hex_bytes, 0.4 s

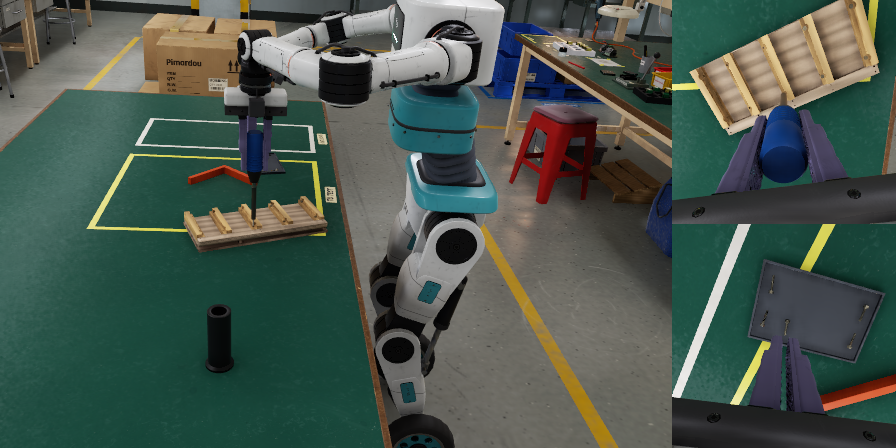R -203 676 1767, -1 100 0, 40 0 -92, 6. L -140 542 1310, 0 100 0, 98 0 17, 35. Base. Camera 724, 3 46 89, 100 -7 0

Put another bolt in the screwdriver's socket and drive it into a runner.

800800800800800800F017FD802843800800800FF8800800800
